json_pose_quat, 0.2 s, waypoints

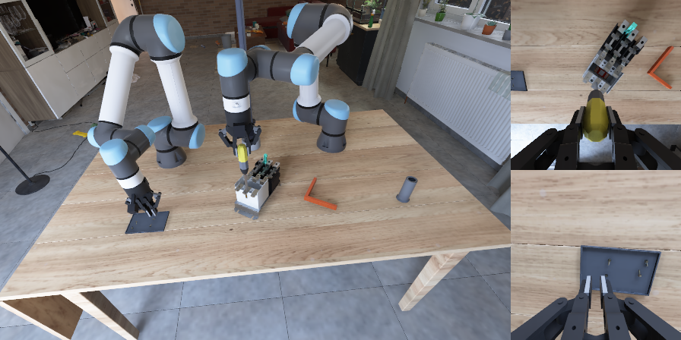R 471 -406 76, 2 8 -100, 3 -100 -7, 12. L 448 -41 299, -1 0 -100, 0 100 0, 30. Camera 1102 -23 760, -76 2 -65, 8 100 -6
{"right": {"position": [0.471, -0.406, 0.076], "rotation": [0.037, -0.999, -0.014, -0.008], "gripper": 0.012}, "left": {"position": [0.448, -0.041, 0.299], "rotation": [0.004, 0.002, -1.000, 0.000], "gripper": 0.030}}

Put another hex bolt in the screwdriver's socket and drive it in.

{"right": {"position": [0.476, -0.421, 0.059], "rotation": [0.003, -0.999, 0.050, -0.008]}, "left": {"position": [0.448, -0.041, 0.295], "rotation": [0.006, 0.000, -1.000, 0.001], "gripper": 0.000}}
